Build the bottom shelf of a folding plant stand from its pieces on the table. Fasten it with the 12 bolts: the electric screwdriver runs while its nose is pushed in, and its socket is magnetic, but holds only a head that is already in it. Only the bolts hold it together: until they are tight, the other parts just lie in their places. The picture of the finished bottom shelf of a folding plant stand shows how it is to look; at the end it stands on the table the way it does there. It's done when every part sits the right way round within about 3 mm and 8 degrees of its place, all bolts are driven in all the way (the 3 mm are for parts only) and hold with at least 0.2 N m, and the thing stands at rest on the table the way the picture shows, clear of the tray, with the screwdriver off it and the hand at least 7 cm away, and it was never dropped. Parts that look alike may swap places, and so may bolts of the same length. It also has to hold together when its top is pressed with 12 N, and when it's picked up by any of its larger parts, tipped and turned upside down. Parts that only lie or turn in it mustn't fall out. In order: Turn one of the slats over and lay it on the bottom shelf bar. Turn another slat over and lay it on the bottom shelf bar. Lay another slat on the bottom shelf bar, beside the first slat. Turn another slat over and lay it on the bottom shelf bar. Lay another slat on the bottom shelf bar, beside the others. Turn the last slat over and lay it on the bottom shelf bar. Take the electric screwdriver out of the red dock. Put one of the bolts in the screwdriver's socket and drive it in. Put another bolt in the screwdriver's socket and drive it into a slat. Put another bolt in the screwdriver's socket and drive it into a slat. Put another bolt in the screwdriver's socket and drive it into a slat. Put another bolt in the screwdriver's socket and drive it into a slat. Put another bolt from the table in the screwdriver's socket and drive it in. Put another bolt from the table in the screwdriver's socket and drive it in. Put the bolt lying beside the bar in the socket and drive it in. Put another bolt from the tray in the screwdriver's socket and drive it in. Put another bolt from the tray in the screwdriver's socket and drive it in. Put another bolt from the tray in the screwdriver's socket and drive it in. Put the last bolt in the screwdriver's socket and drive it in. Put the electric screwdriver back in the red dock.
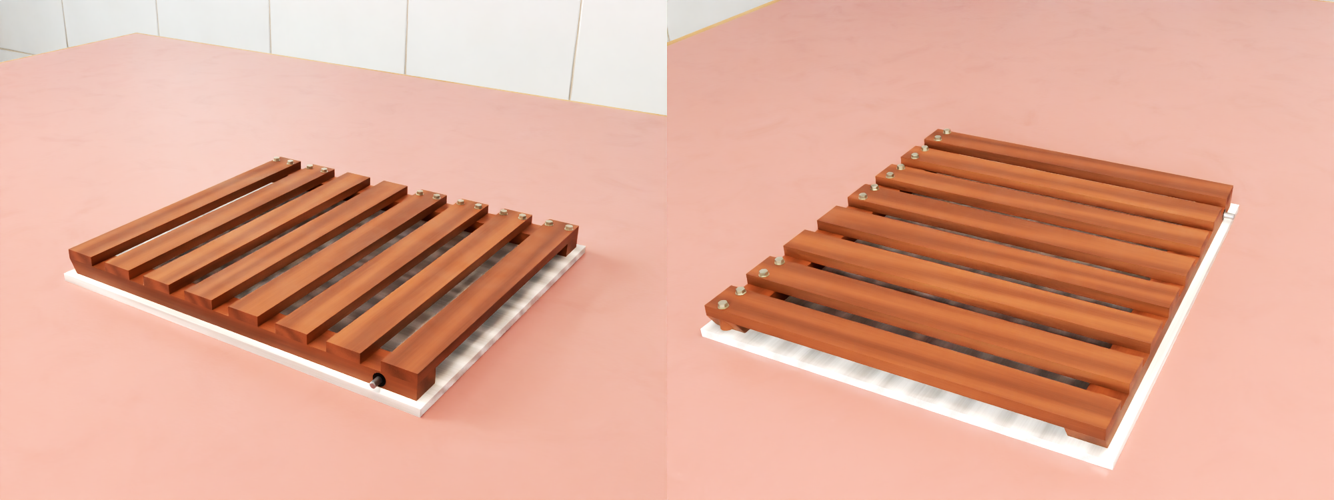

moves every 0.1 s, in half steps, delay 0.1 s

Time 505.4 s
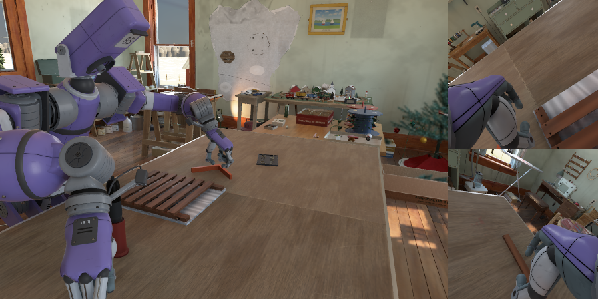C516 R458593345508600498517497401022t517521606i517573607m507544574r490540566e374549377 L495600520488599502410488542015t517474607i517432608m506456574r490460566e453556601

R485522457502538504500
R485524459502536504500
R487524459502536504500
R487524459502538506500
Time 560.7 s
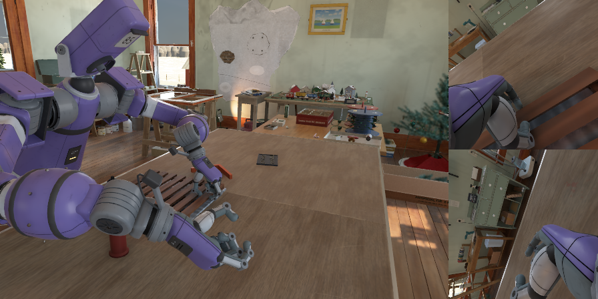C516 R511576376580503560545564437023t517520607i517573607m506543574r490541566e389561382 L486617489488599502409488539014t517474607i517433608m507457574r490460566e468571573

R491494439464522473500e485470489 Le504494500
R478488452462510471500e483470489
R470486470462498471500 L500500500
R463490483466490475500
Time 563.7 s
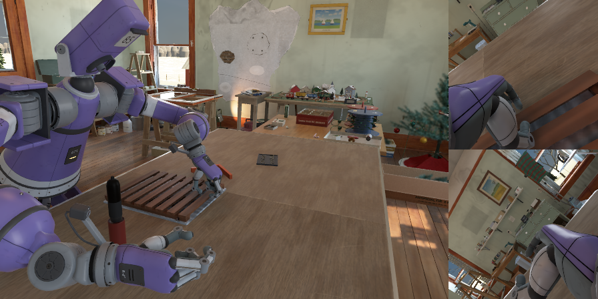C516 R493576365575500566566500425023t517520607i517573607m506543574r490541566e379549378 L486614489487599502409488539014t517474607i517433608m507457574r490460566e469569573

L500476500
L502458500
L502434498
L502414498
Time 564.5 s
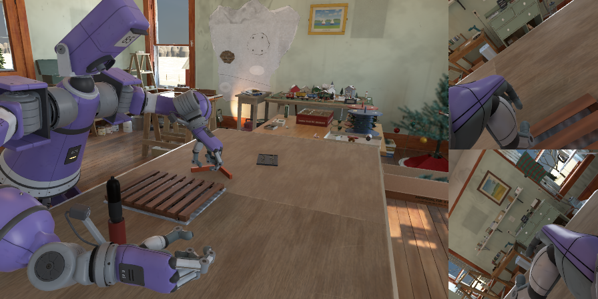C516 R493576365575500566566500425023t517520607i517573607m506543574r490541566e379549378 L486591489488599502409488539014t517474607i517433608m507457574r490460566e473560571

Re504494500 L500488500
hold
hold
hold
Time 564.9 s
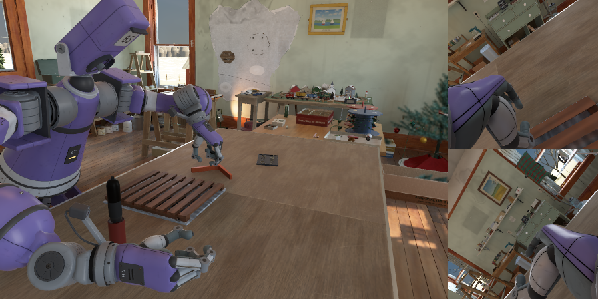C516 R493576365575500566566500425023t517520607i517573607m506543574r490541566e379548378 L486587489487599502409488539014t517474607i517433608m507457574r490460566e474556570

hold
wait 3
B494497491
B482491475
B468486457
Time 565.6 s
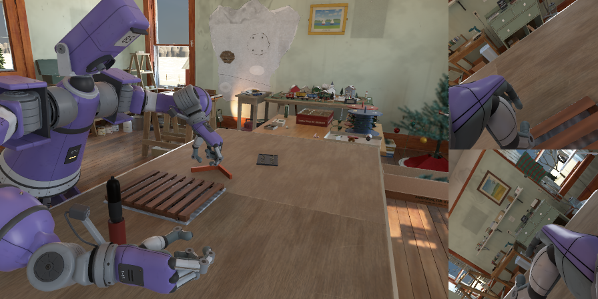C516 R493576365575500566566500425023t517520607i517573607m506543574r490541566e377549378 L486587488487599502409488539014t517474607i517433608m507457574r490460566e473556570

B457482444
B453480438
B453480438
B460483447
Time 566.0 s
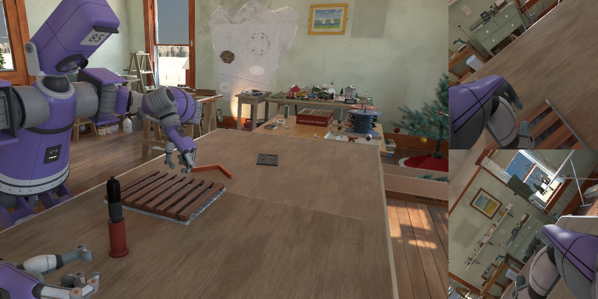C516 R449576346585500553553500415023t517520607i517573607m506543574r490541566e339549377 L462587469488599504416488553014t517474607i517433608m507457574r490460566e464556552

B470487459
B484493477
hold
hold
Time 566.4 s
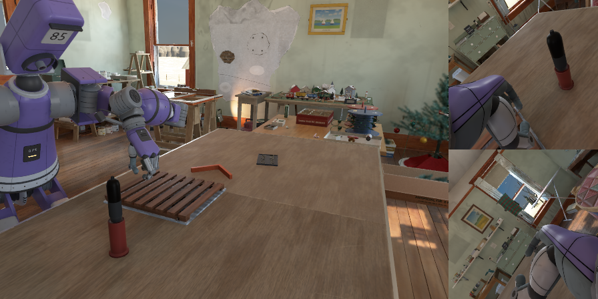C516 R413576337591500541541499409023t517520607i517573607m506543574r490541566e308549382 L441586458489599506424488563014t517474607i517433608m507457574r490460566e454556539

hold
hold
hold
hold
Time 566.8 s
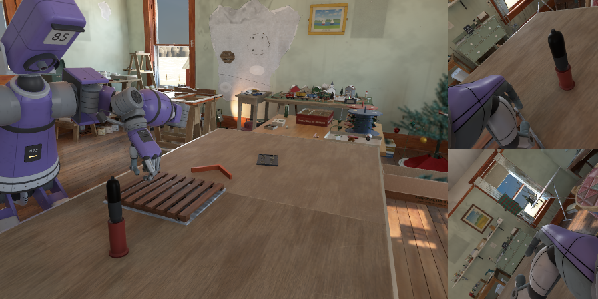C516 R415576337591500542542500409023t517520607i517573607m506543574r490541566e309549382 L443587458489599505424488563014t517474607i517433608m507457574r490460566e454556540

hold
hold
R500500500
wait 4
Rt500501500
Rt512508503i501501500m500501504r500500501
Rt536525501i503504499m499505514r499501510
Rt548544491i504506498m499518526r498510524
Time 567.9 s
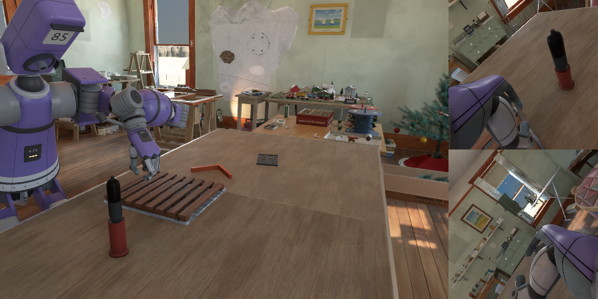C516 R415576337591500542542500409022t519522608i517573608m506543575r490541566e309549382 L443587458489599505424488563014t517474607i517433608m507457574r490460566e454556540

Rt539558476i505506498m499532530r497528535
Rt515554470m500535523r497534529
Rm500523511r498528516
Rt496516488m500512503
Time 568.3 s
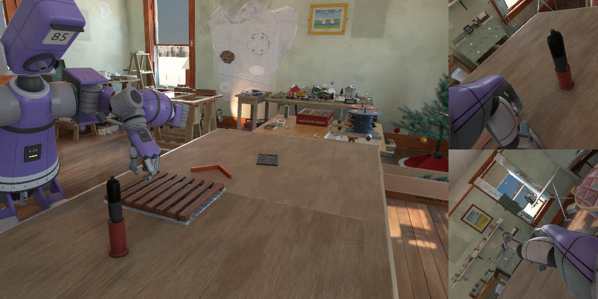C516 R415576337591500542542500409000t571570596i522579606m505566604r488556596e309549382 L443587458489599505424488563014t517474607i517433608m507457574r490460566e454556540

Rt496507495r500506501
Rt497502500
hold
Rt499500501
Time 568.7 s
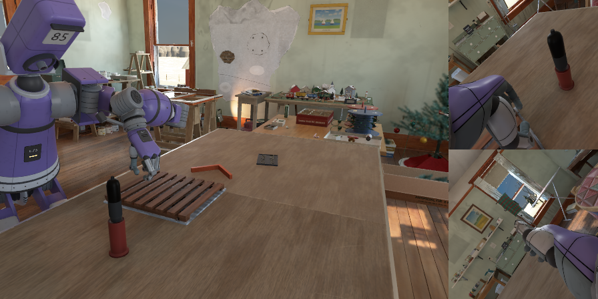C516 R415576337591500542542500409000t566595578i523580605m505584611r486578605e309549382 L443587458489599505424488563014t517474607i517433608m507457574r490460566e454556540

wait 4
R500494500
R500482500
R498462500
R498434500
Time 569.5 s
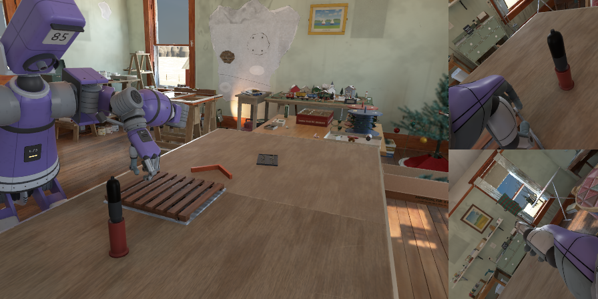C516 R415575337591500542542500409000t565596579i523580605m505584611r487578605e308548382 L443587457489599505424488563014t517474607i517433608m507457574r490460566e454556539

R498414506500498500500
R502406520500494500500
R507418541500488500500
R517444567500480500500
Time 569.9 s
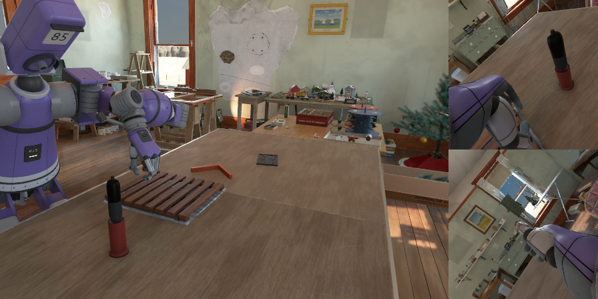C516 R414561338591500542542500409000t565596579i523580605m505584611r487578605e303541382 L443587458489599505424488563014t517474607i517433608m507457574r490460566e454556539

R521470588500474500500
R523488596500472500500e500482502
R523494598500472500500 Le500500500
R522494600500470500500e512486499
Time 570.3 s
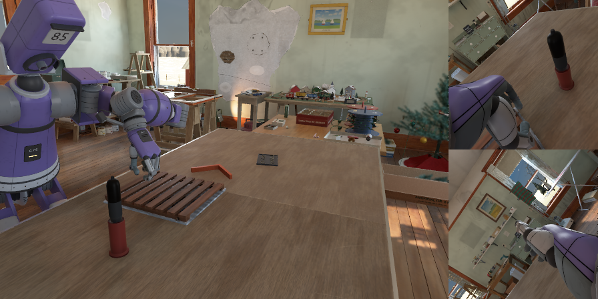C516 R418550357582500558558500418000t565596579i523580605m505584611r487578605e301536383 L443587458489599506424488563014t517474607i517433608m507457574r490460566e454556540

R523496598500470500500
R523488596498470500500
R522498600500470500500
R523494598500472500500
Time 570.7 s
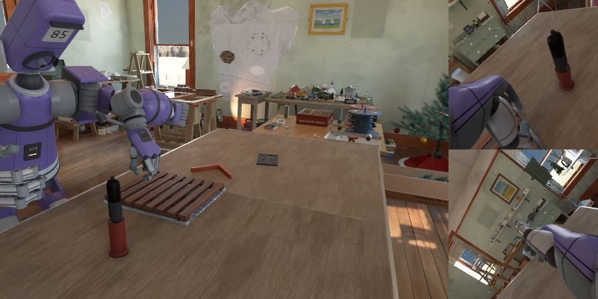C516 R422549376569500572572500431000t565596579i523580605m505584611r487578605e304533382 L443587457489599505424488563014t517474607i517433608m507457574r490460566e454555540

R524494600500470500500
R525492598500470500500
R525494598500472500500e546482500
R527494596500472500500 Le502506498
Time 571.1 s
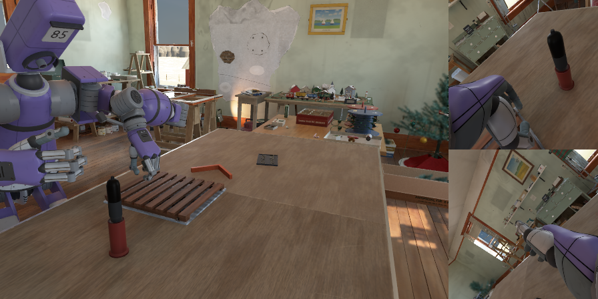C516 R426547398552500585585500448000t565596579i523580605m505584611r487578605e311531382 L443587458489599505424488563014t517474607i517433608m507457574r490460566e454555540

R525498596500472500500
R523508594500472500500
R518514582500476500500e554498504
R514538551500486500500
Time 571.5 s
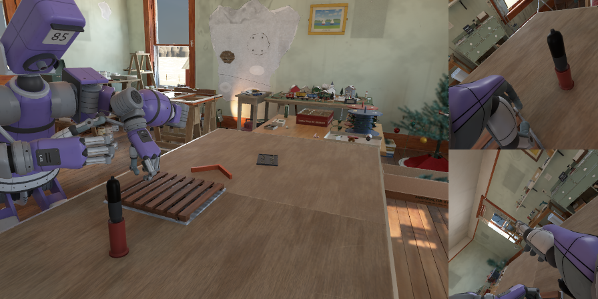C516 R431547422531500595595500469000t565596579i523580605m505584611r487578605e322530382 L443587458489599506424488563014t517474607i517433608m507457574r490460566e454556540

R508550525500494500500
R504548506
R500530500
R500516500
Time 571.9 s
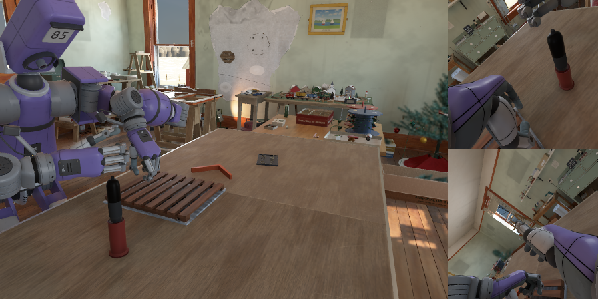C516 R433555429524500597597500476000t565596579i523580605m505584611r487578605e328534382 L443587457489599505424488563014t517474607i517433608m507457574r490460566e454556540

hold
hold
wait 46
R500502500
R502510500
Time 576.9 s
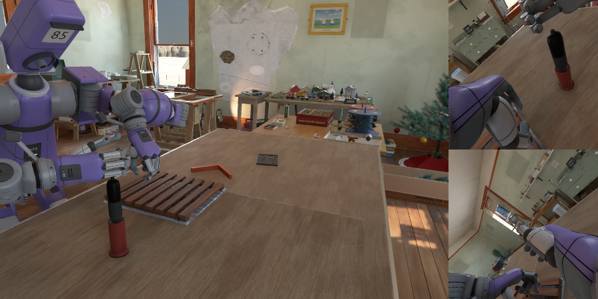C516 R433558429524500597597500476000t565596579i523580605m505584611r487578605e329535382 L443587458489599505424488563014t517474607i517433608m507457574r490460566e454556540

R506518502
R504532502
R500542502
R498548502
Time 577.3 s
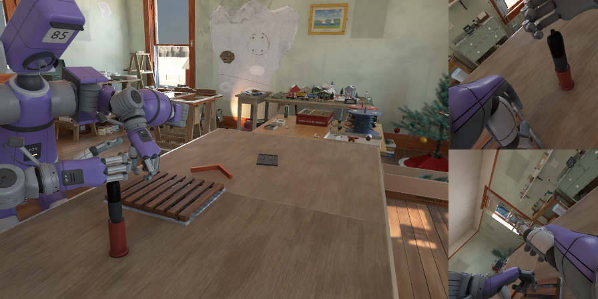C516 R434562430524500597597500476000t565596579i523580605m505584611r487578605e330538382 L443587458489599505424488563014t517474607i517433608m507457574r490460566e454556540

R500548500
R500552500
R500550500
R498540500
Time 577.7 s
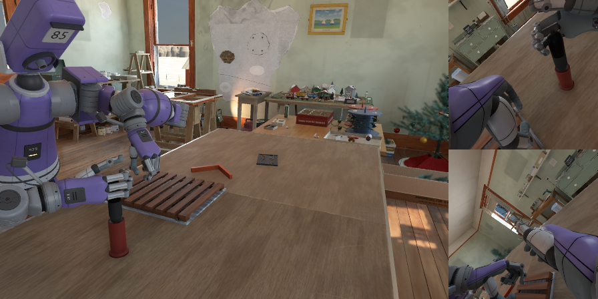C516 R433573430524500597597500476000t565596579i523580605m505584611r487578605e332544383 L443587458489599505424488563014t517474607i517433608m507457574r490460566e454556540

R496530502
R494520506
R492512505
R494508504
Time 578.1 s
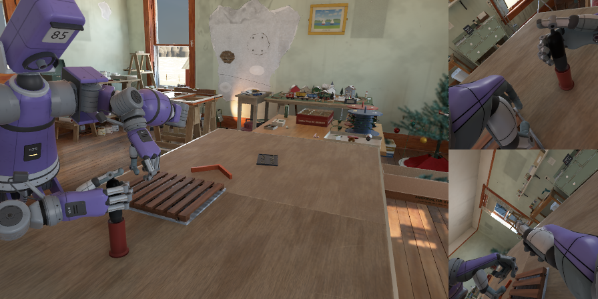C516 R433579430524500597597500476000t565596579i523580605m505584611r487578605e332549383 L443587457489599505424488563014t517474607i517433608m507457574r490460566e454556540

hold
hold
Ri500493496m500491496
Ri500487492m500485492
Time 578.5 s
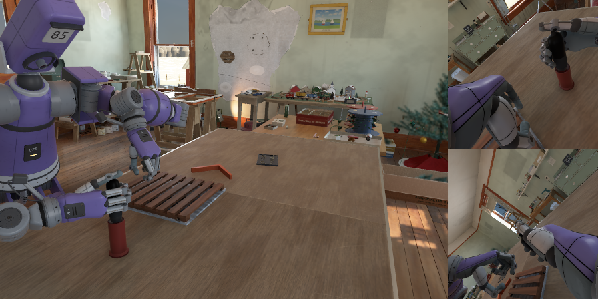C516 R432580431524500597597500476000t565596579i523580605m505584611r487578605e332549383 L443587458489599505424488563014t517474607i517433608m507457574r490460566e454556540

Rm500486492
Ri500501501m500488491
Rm500489490
Ri500497498m500498498r500494496
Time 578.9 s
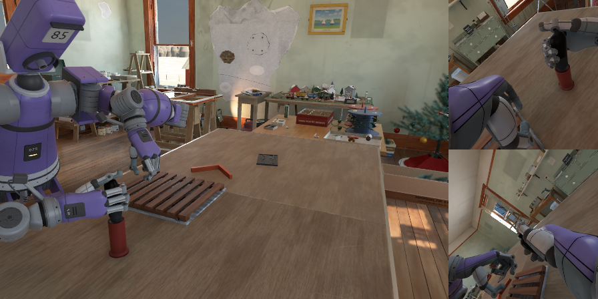C516 R432580431524500597597500476000t565596579i523571601m505566600r487578605e332549383 L443587458489599505424488563014t517474607i517433608m507457574r490460566e454556540

Rt498501500i500496497m500497497r501493495
Rt496502500i500495497m500497497r501493495
Rt495502500i500495496r501494497
Ri500494495m500495495r500493496
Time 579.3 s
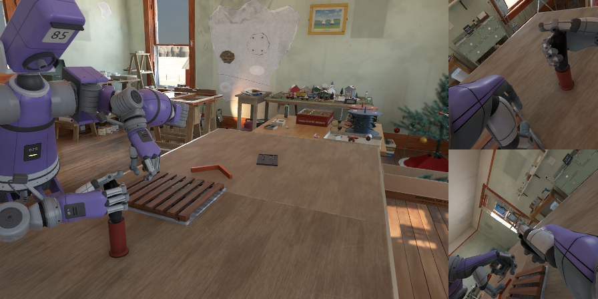C516 R432580431524500597597500476000t563597579i523569599m505563596r487571600e332549383 L443587458489599505424488563014t517474607i517433608m507457574r490460566e454556540

Rt499500500i500494495m500496495r500493496
Rt502499500i499495496m500496495
Rr500496497
Ri500496497m500497496r500496497
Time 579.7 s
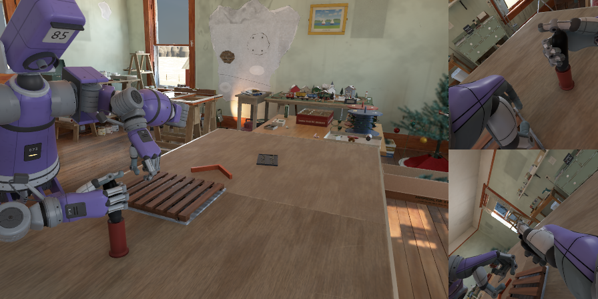C516 R432580431524500597597499476000t562597579i523564596m505560593r487565597e332549383 L443587458489599505424488563014t517474607i517433608m507457574r490460566e454556540

Rt501499501i500496497m500497496
Ri500496497r500497497
Ri500496497m500497496r500497497
Ri500496497r500497497
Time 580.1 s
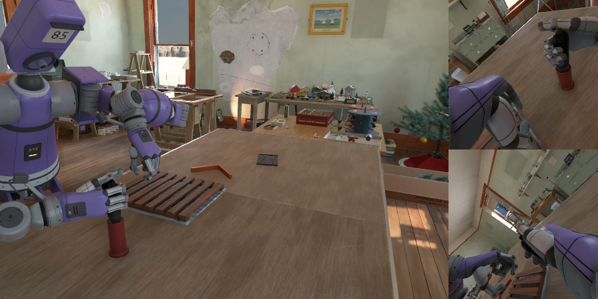C516 R432580431523500597597499477000t564595580i522560594m504557592r487563595e332549383 L443587458489599505424488563014t517474607i517433608m507457574r490460566e454556540

Ri500496496m500497496r500497497
Rt499501500m500497496r500497497
Ri500497496r500497497
Ri500497496m500497496
